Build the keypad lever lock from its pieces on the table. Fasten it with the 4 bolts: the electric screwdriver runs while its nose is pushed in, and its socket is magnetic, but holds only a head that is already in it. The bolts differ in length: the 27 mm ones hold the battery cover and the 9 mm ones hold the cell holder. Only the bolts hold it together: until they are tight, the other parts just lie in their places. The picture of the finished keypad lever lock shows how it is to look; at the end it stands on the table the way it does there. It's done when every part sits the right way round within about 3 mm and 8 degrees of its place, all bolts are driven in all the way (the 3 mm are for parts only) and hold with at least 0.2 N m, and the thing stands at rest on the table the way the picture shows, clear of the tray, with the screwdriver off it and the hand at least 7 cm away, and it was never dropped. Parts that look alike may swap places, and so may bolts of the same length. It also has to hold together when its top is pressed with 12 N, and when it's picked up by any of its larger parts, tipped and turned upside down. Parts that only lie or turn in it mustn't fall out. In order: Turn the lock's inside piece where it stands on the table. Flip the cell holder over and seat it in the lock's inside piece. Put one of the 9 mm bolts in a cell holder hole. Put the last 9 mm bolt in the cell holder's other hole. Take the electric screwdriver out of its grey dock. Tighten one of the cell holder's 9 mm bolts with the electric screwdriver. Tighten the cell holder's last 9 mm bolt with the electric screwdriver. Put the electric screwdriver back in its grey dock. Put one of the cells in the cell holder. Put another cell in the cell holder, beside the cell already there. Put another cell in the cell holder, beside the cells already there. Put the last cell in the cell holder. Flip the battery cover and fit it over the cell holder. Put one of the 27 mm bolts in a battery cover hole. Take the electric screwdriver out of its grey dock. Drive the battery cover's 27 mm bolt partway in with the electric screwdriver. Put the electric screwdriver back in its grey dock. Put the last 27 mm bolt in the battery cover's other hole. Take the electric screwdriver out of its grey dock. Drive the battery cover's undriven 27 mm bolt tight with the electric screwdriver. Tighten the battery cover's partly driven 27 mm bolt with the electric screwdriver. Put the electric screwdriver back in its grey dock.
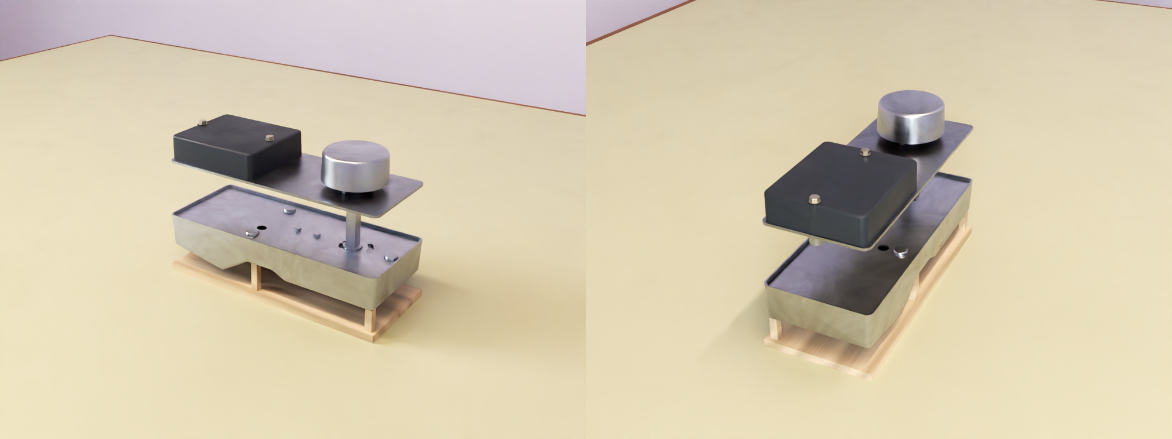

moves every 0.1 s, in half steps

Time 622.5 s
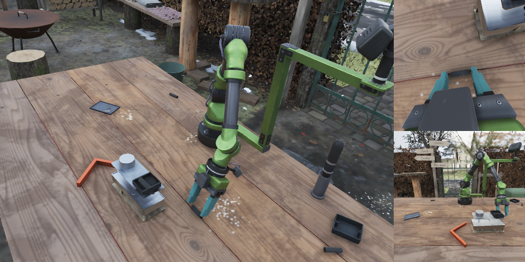C534 R514682413470592477439500579056e533569475

R502496499523498471500
R502496499523500471500
R502496501523500471500
R502496501518498474500
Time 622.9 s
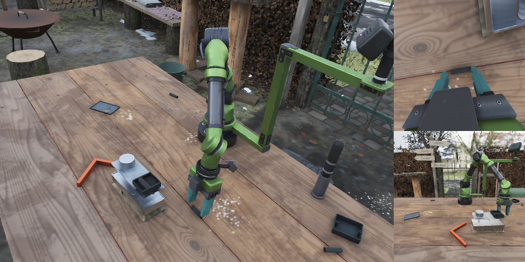C534 R515681413491599494439499579056e519572474

R502496499513498480500
R500498500508500490500
R500500500503500497500
hold
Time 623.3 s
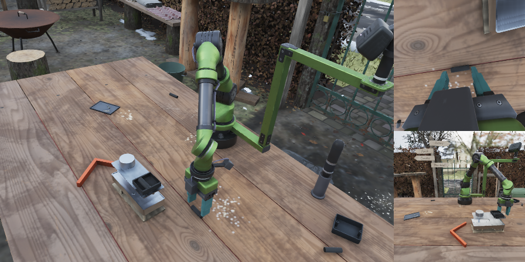C534 R515680412501600500438500578056e515574472

hold
hold
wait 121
R500502500499500502503
R501506502494500508500
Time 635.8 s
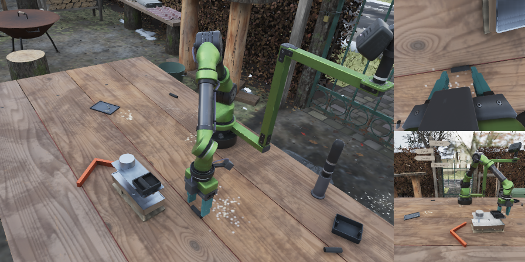C534 R515681412500600500438500578056e515574472

R501510502489500513506
R501514504484500519500
R501516504484500519500
R502516501491500511500
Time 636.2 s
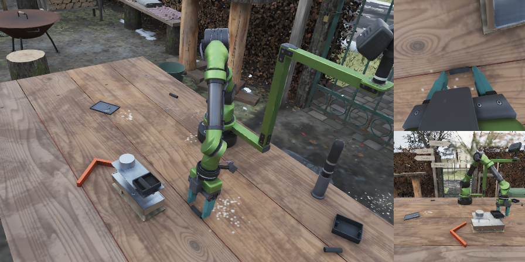C534 R515684413488599490438500578062e522571473

R502516501497500505500
hold
hold
hold
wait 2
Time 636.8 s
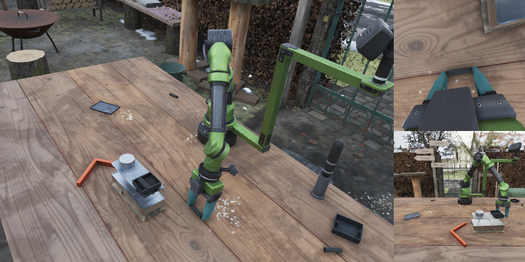C534 R515686413486598489438500578062e523572472

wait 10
R500500500500500500460
R500500500500500500460
R500500500500500500460
hold
R500500500500500500460
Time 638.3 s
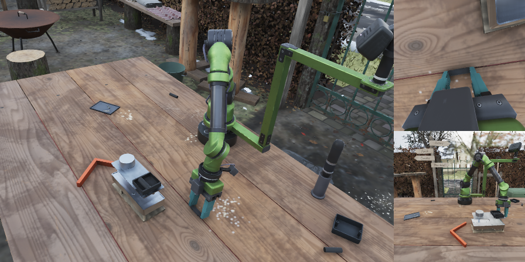C534 R515686413486598489438500578049e523572472

R500500500500500500490
R500500500500500500490
R500500500500500500490
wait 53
R500496500
R498482501
R498464501
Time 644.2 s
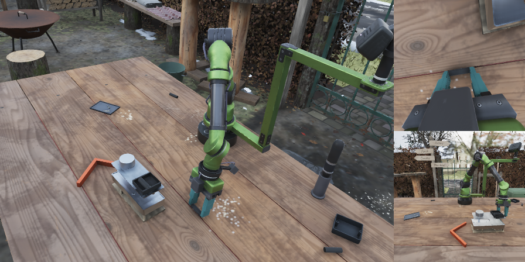C534 R515683414486598489438500578049e523571473

R494440500
R486422502501498498500
R476414502503498495500
R464414504505500495500
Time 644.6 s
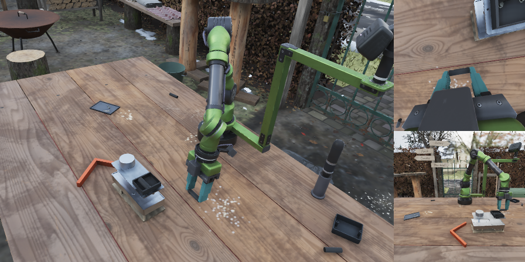C534 R511666414488599490437500578049e523565483

R452422505505500495500
R441430506507498494500
R431438506507498494500
R423448507507498494500
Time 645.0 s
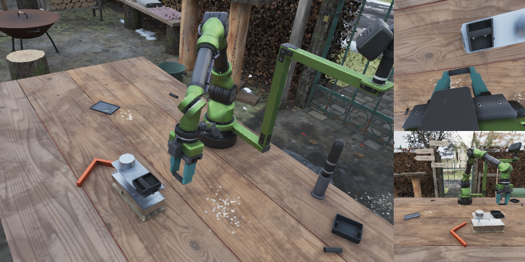C534 R500652415492599493437500577049e520563488

R415464507506498492500
R413482507506498492500
R421506507507498494500
R438524507507498494500
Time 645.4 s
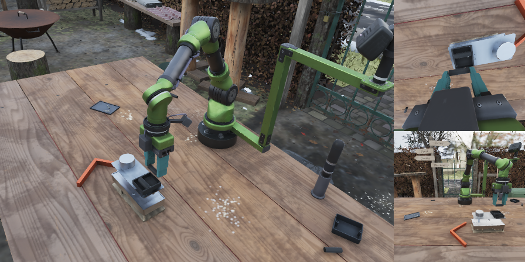C534 R480649417499600499435500576049e512567486

R464530504
R486526502501498498500
R496514501
hold
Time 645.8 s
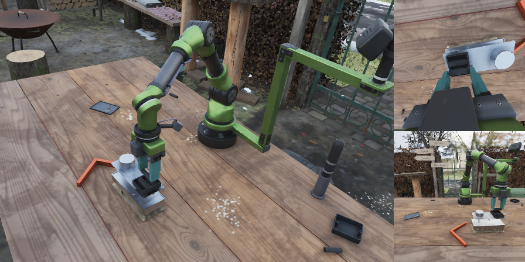C534 R477653417501600500434501575049e508570483

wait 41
R500502500
R502506501495500497500
R505514503489502491500e486498516
R505516503489500491500
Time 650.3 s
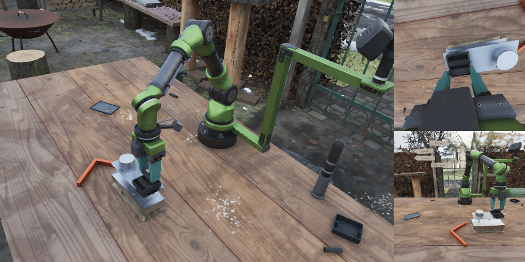C534 R477654417502600497434503575049e507569485

R502516501495500495500
R501512502500500500500
R497508505505500503500
R497508503506500507500
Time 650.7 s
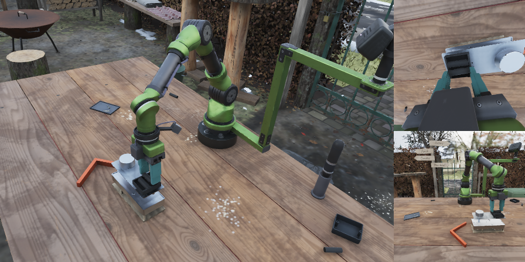C534 R478657418505600495435508575049e506569485

R498508501508500508500
R500510500508500506500
R500510500
R500506500
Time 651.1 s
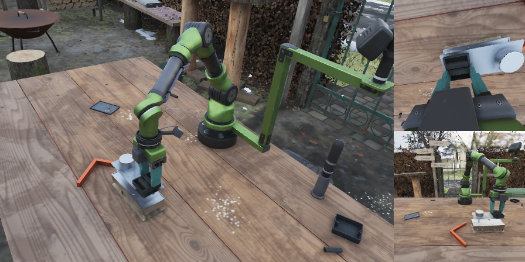C534 R478659418501600500435501576049e506570483

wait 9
R500502500500500500514
R500502500500500500508
hold
hold
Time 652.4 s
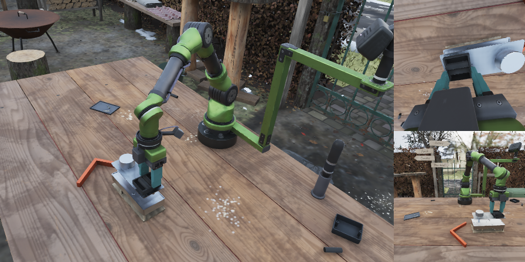C534 R478659418500600500435501576053e507570483

R500502500
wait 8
R500500500
R500494500
R500484500
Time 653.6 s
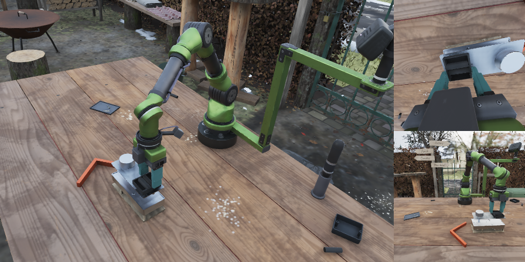C534 R478659418501600500435501576057e507570483

R499480498
R499482498
R500490500
hold
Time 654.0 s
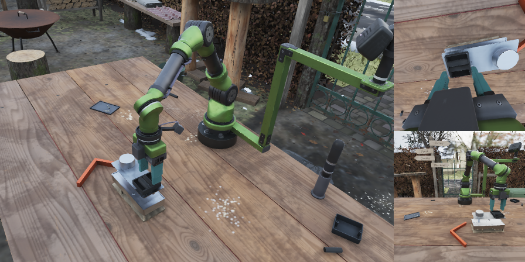C534 R478655418501600500435501576057e507570484

hold
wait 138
R508492498499496502500
R521484494497490505500
R546482487493484506500
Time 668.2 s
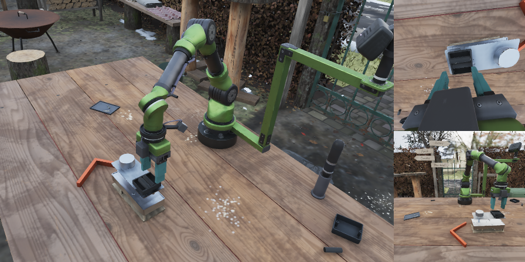C534 R481653417498600498431500572057e509568485

R571486480492480508500
R589492476492480508500
R593496477491482506504
R593500477491484506500
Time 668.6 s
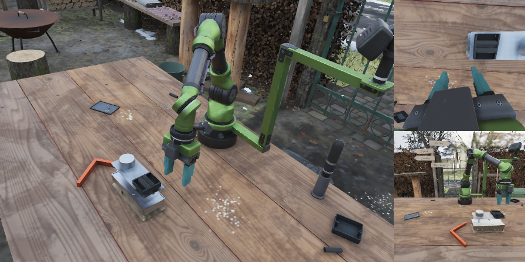C534 R500652412493599491421500562057e517564487

R593502477493484506500
R595504474493484504500
R595504474491486505500
R597504476491486505500
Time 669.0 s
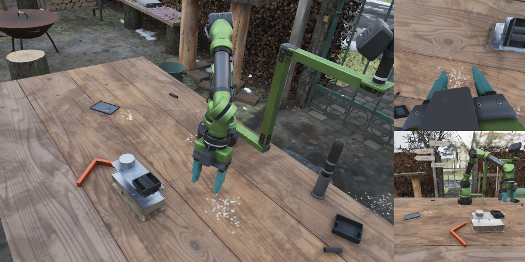C534 R521653407490598484415500552061e524563486

R597504476493486504500
R595506476493486504500
R595508476493486504500
R595510476492484502500
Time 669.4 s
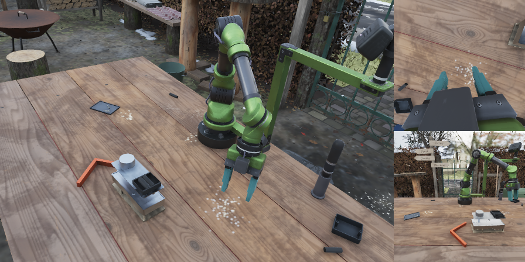C534 R539654402489597479410500544061e529564483

R596512478492486502500
R598514477490486503500
R598514477490486503500
R596516478492486502500
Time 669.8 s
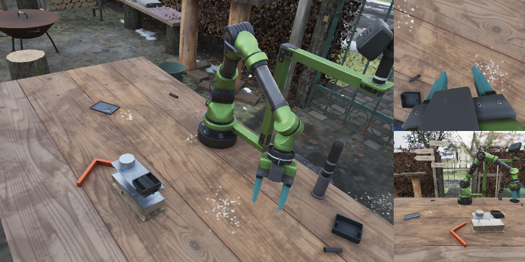C534 R560657397490595471406500534061e536567476

R596518478492484502504e524528460
R596520478490484503500e515534455
R593522477490486501500e515540450
R595524476490486501500e519546449
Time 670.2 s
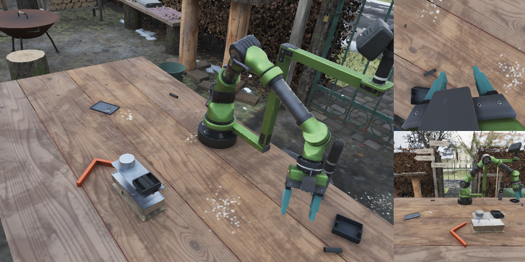C534 R581661392491593465403500523065e541575467

R595526476490484501500e521552449
R591532477490482501500e523558448
R589536476490482501500e526564451
R577542479490482501500e525564456
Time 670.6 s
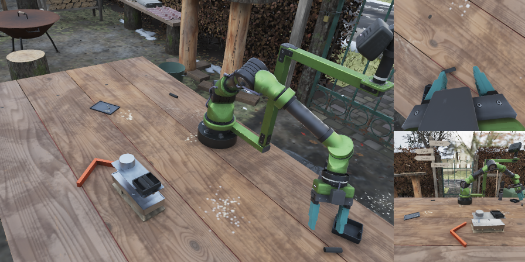C534 R604669387496590456400500509065e547588456

R564550485488484501503e519560464
R543546490490486501500e509550471
R521536494494490500500e497536480
R505520496496494499500
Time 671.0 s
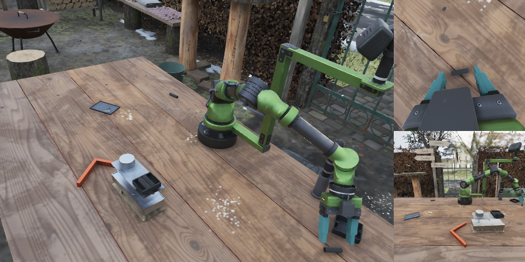C534 R611678385499587451400500501068e549599449

R502508499498498499494
hold
hold
hold
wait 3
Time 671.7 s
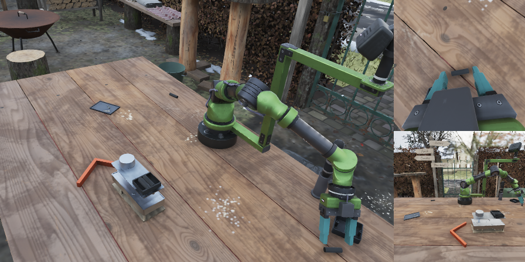C534 R612679385500587450400500501062e549599449

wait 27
R500510500500498500500e494512493
R501526502500496500500e489526484
R501534502
R500530500
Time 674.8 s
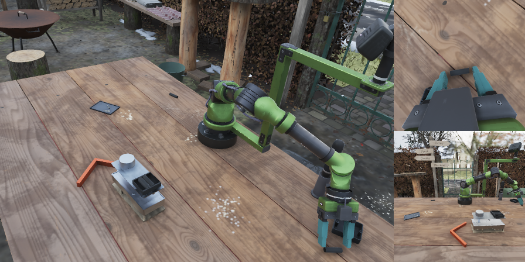C534 R612682385501587450400500499062e548603447

R500520500
hold
hold
hold
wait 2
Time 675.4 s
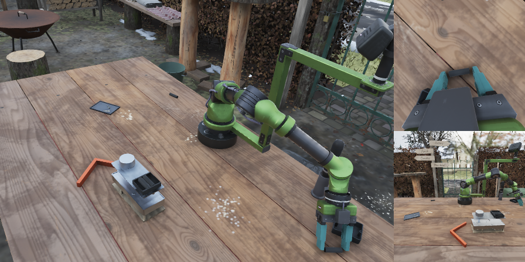C534 R612686385501587450400500499062e548604446

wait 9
R500500500500500500460
R500500500500500500460
R500500500500500500460
hold
R500500500500500500460
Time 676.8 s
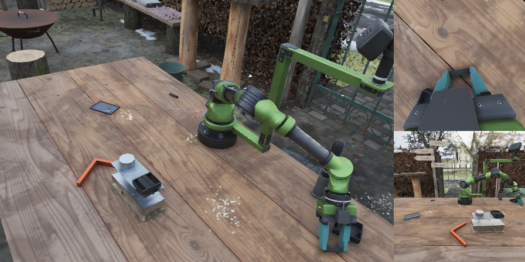C534 R612686385501587450400500499048e548604446

R500500500500500500490
R500500500500500500490
R500500500500500500490
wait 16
R498496501502500499500
R494482502504504501500
R483470505506510500500
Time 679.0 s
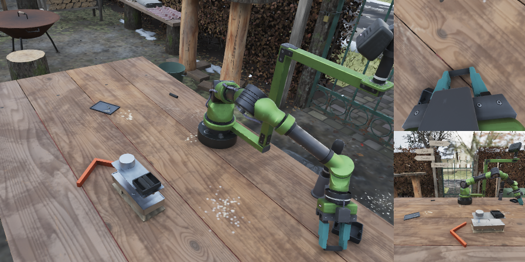C534 R611683385500588452400500501048e548603447

R452470515510518499500e467476507
R421476522514526498500
R407482525516526498500
R404488528516524498500
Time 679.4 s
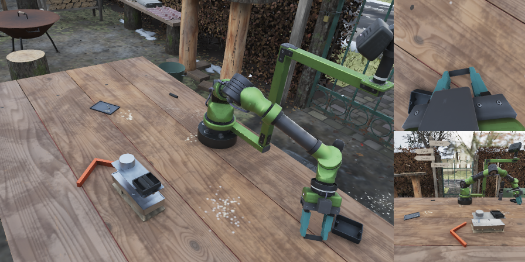C534 R597678389494591460401501516048e538597449

R400492529516522498500
R400494529514522498500e429478520
R400496529514522498500
R400500529514520496500
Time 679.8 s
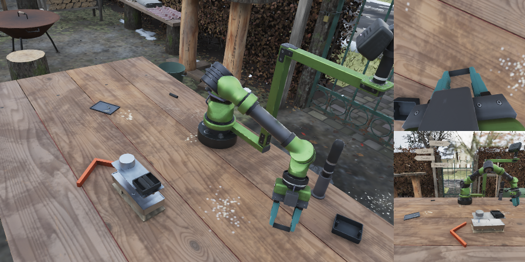C534 R572677396490596473406500534048e522591453

R402500527512520497500
R404500526512520497500
R404502526511520495500e435492534
R404504526511520495500
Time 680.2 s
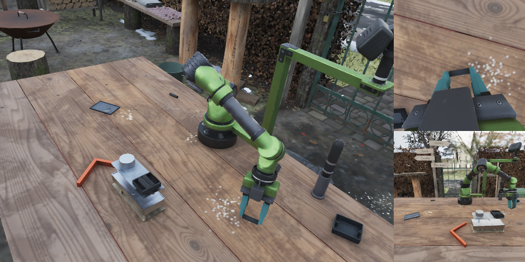C534 R554677401490598481411500546048e508588461

R404506528513522494500
R406508528512522492500
R406510528512522492500
R408510527512522492500e448508537
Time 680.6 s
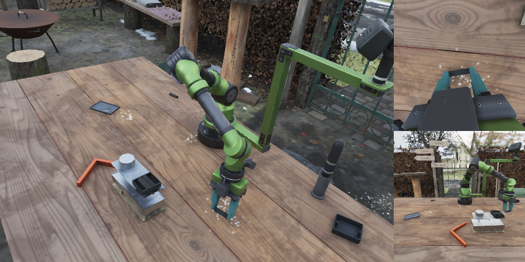C534 R530679408494600492421500562048e496587469

R415514523511524493500
R431518519510522491500
R454518513508518492500
R475518507507514494500
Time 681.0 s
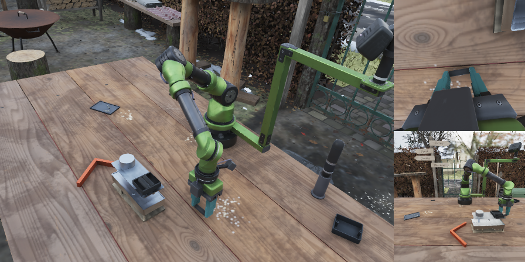C534 R517682412500600500432500573048e487590475

R490514503504508499500
R499512502
R500510500
R500508500
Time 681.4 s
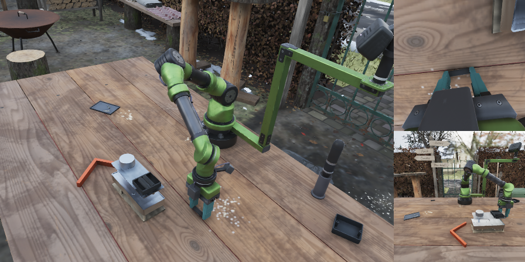C534 R517685412500600501433499575048e487592474

R500504500
hold
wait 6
R500500500499500498514
R500500500499500498508
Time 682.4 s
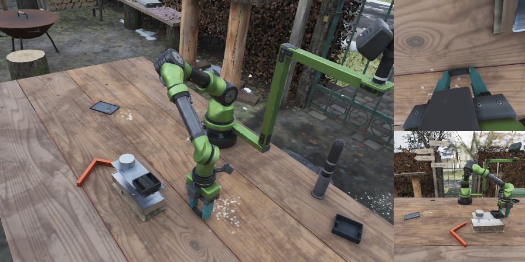C534 R516685412501600500433500575048e486592474

R500500500500500500500
hold
hold
hold
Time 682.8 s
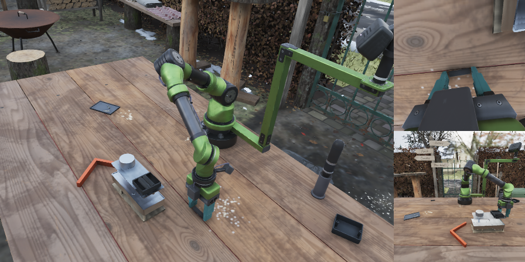C534 R517685412500600500433500574056e487592474

hold
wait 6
R500498500500500500503
R500492500
R500486500500500500506
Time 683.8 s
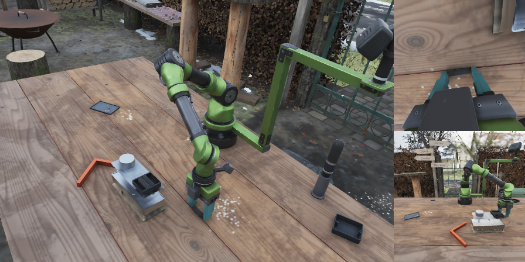C534 R517685412500600500433500574056e487591474

R500486500
R500490500
hold
hold
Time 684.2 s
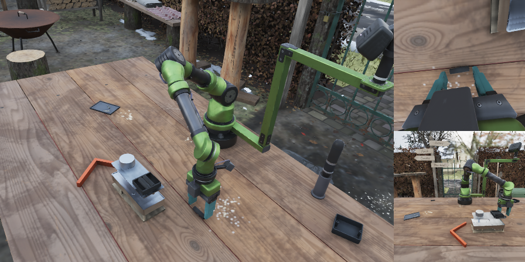C534 R517682412500600500433500574062e487590475

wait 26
R500500500500500500460
R500500500500500500460
R500500500500500500460
R500500500500500500460
R500500500500500500460
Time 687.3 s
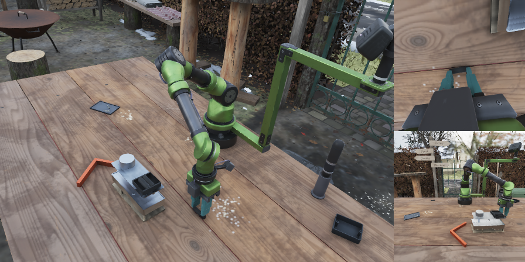C534 R517682412500600500433500574032e487590475

hold
hold
hold
R497502497
